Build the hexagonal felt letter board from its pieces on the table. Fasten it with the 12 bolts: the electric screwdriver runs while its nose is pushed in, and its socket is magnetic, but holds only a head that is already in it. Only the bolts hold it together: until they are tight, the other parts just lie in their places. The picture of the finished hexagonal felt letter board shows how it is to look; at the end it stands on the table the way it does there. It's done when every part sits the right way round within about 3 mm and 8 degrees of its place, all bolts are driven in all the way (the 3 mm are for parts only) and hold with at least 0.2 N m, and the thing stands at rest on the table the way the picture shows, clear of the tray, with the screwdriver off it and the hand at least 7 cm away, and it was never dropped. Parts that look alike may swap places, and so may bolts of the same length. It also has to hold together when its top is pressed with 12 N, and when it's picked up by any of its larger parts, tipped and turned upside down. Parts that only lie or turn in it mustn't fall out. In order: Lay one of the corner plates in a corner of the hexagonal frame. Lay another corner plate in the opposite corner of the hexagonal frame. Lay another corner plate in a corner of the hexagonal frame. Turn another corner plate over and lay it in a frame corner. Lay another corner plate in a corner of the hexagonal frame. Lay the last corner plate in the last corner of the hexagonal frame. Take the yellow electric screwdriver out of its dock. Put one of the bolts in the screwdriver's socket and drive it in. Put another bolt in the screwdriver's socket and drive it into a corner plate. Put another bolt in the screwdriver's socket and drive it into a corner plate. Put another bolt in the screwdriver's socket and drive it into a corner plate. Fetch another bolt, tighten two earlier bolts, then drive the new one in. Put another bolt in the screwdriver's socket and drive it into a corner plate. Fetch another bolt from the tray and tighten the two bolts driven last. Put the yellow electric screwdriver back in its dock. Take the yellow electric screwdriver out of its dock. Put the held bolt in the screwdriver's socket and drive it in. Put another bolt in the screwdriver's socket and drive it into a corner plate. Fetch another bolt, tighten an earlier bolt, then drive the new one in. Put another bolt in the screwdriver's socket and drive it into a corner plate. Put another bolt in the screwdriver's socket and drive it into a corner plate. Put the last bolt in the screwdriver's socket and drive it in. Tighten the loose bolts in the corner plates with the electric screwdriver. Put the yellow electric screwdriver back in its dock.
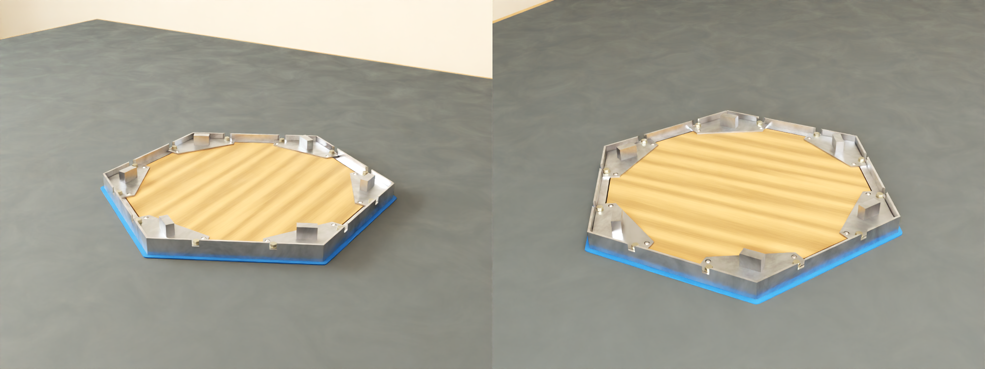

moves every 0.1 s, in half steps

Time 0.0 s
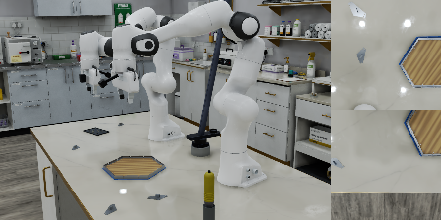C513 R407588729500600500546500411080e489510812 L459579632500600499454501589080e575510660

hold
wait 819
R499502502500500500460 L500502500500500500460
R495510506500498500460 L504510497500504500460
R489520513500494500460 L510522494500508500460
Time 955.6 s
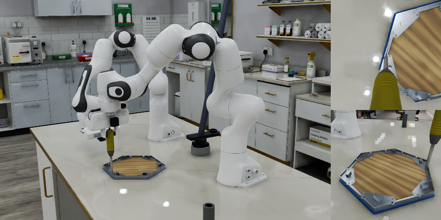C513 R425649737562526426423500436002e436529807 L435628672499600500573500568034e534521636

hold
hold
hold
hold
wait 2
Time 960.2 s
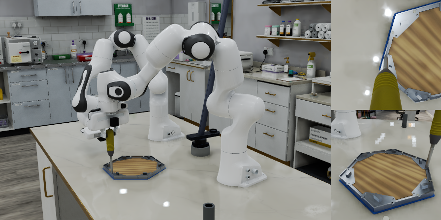C513 R425649737562526426423500436002e436529807 L435628672499600500573501568034e534521636

hold
hold
hold
hold
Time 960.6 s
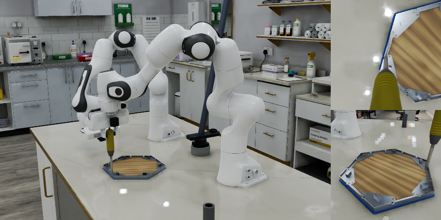C513 R425649737562526426423500436002e436529807 L435628672499600500573501568034e534521636

hold
hold
hold
hold
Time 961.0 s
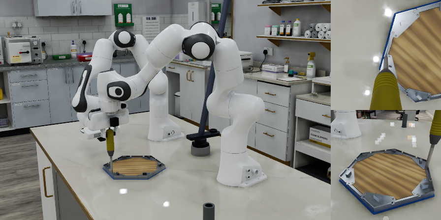C513 R425649737562526426423500436002e436529807 L435628672499600500573501568034e534521636

hold
hold
hold
hold
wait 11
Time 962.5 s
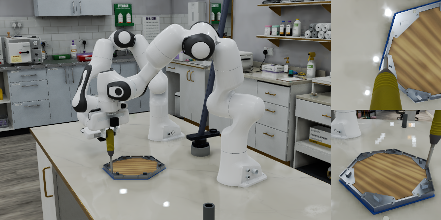C513 R425649737562526426423500436002e436529807 L435628672499600500573501568034e534521636

L500500500
L500504500
L500508500
L500512500
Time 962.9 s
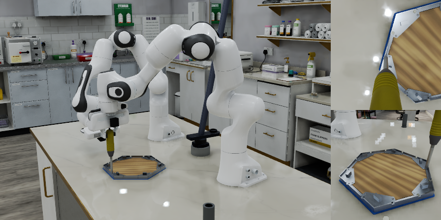C513 R425649737562526426423500436002e436529807 L435628672499600500573500568034e534521636

L500508500
L500500500
L500496500
L500496500
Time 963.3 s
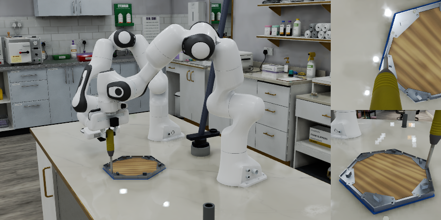C513 R425649737562526426423500436002e436529807 L435628672499600500573500568034e534521636

hold
hold
hold
hold
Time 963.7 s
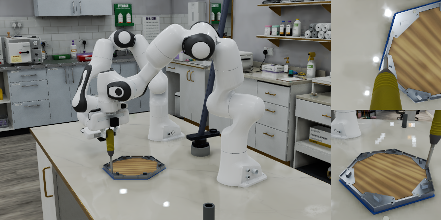C513 R425649737562526426423500436002e436529807 L435628672499600500573500568034e534521636

hold
hold
hold
hold
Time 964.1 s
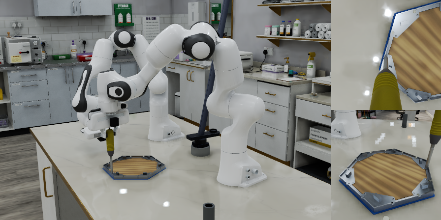C513 R425649737562526426423500436002e436529807 L435628672499600500573500568034e534521636

hold
hold
hold
hold
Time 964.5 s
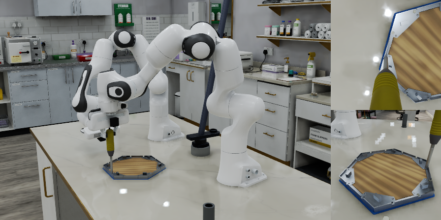C513 R425649737562526426423500436002e436529807 L435628672499600500573500568034e534521636

hold
hold
hold
hold
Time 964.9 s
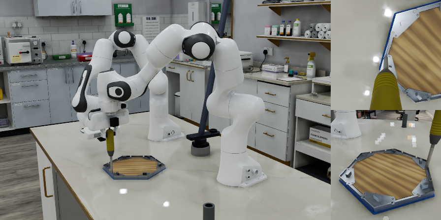C513 R425649737562526426423500436002e436529807 L435628672499600500573500568034e534521636

hold
hold
hold
hold
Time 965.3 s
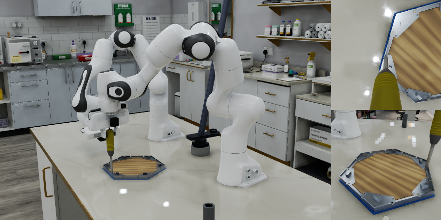C513 R425649737562526426423500436002e436529807 L435628672499600500573500568034e534521636

hold
hold
hold
hold
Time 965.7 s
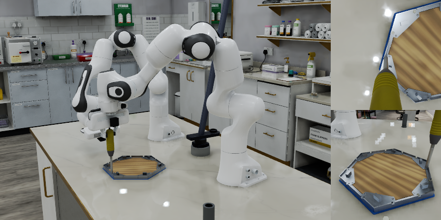C513 R425649737562526426423500436002e436529807 L435628672499600500573500568034e534521636

L499500502
L499504502
L500508500
L500512500
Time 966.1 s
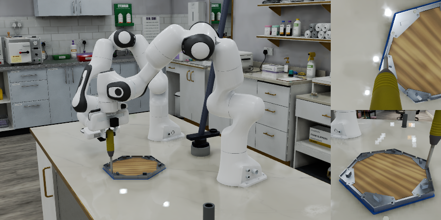C513 R425649737562526426423500436002e436529807 L435628672499600500573500568034e533521636

L500508500
L502498501
L503496499
L500498500
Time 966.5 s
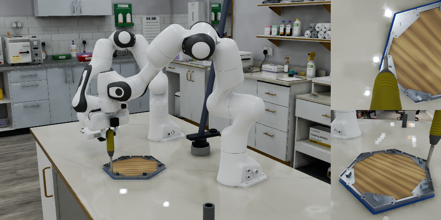C513 R425649737562526426423500436002e436529807 L435628672499600500573501568034e534521636

L500498500
hold
hold
hold
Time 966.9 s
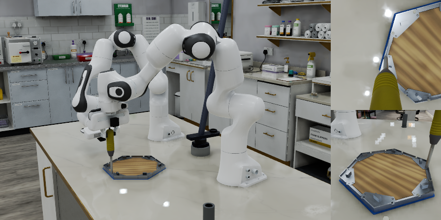C513 R425649737562526426423500436002e436529807 L435628672499600500573501568034e534521636

hold
hold
hold
hold
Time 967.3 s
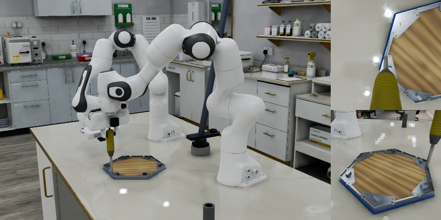C513 R425649737562526426423500436002e436529807 L435628672499600500573501568034e534521636

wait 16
L500502500
L500504500
L500510500
L500512500
L500504500
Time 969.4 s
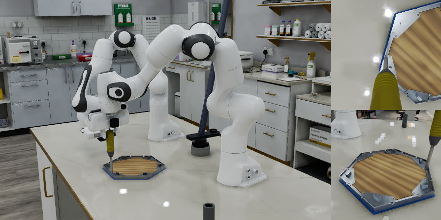C513 R425649737562526426423500436002e436529807 L435629672499600500573500568034e533521636

L500496500e501502494
L500496500
hold
L500498500
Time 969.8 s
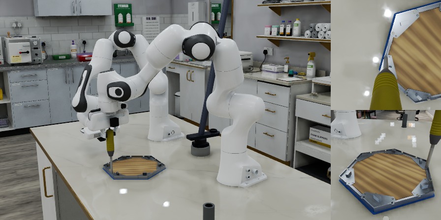C513 R425649737562526426423500436002e436529807 L435628672499600501573500568034e534521635

hold
hold
hold
hold
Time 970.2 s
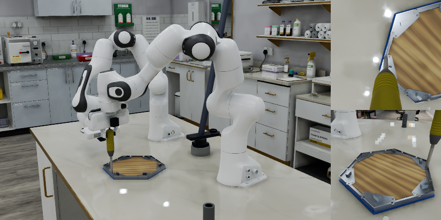C513 R425649737562526426423500436002e436529807 L435628672499600501573500568034e534521635

hold
hold
hold
hold
